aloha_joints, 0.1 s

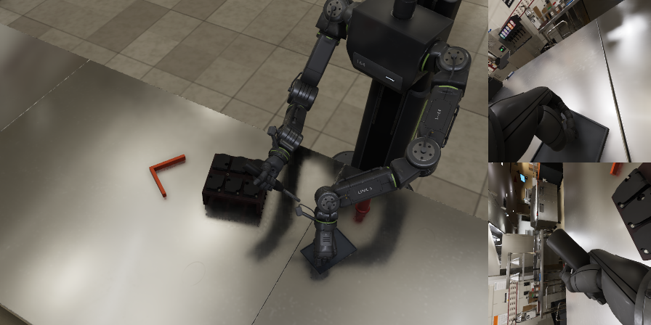R joints 37 -3 -31 77 -13 -30 161, 708 39 228, 67 67 31, 68 -39 -63, 0, tips 30 55 85, 17 30 59, 5 29 59, -7 26 56, -18 25 53. L joints 67 24 -87 56 36 -68 97, 675 233 9, 6 -6 -100, -66 -75 0, 0, tips 15 -33 90, 16 -44 91, 6 -37 57, -8 -35 50, -18 -34 46. Torso joints 688. Base. Camera 1339 598 1326, -45 -46 -76, -71 71 0
[1.172, 0.418, -1.512, 0.980, 0.634, -1.189, 1.695, 0.00, 0.015, -0.033, 0.090, 0.016, -0.044, 0.091, 0.006, -0.037, 0.057, -0.008, -0.035, 0.050, -0.018, -0.034, 0.046, 0.641, -0.051, -0.534, 1.337, -0.222, -0.529, 2.817, 0.00, 0.030, 0.055, 0.085, 0.017, 0.030, 0.059, 0.005, 0.029, 0.059, -0.007, 0.026, 0.056, -0.018, 0.025, 0.053, 0.688, 0.000, 0.000, 0.000]

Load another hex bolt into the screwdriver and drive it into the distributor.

[1.172, 0.419, -1.512, 0.982, 0.633, -1.189, 1.696, 0.00, 0.015, -0.035, 0.089, 0.016, -0.042, 0.090, 0.006, -0.037, 0.056, -0.009, -0.035, 0.050, -0.017, -0.034, 0.046, 0.643, -0.050, -0.537, 1.339, -0.217, -0.537, 2.815, 0.00, 0.028, 0.058, 0.083, 0.018, 0.038, 0.047, 0.004, 0.038, 0.048, -0.009, 0.037, 0.045, -0.018, 0.035, 0.038, 0.688, 0.000, 0.000, 0.000]
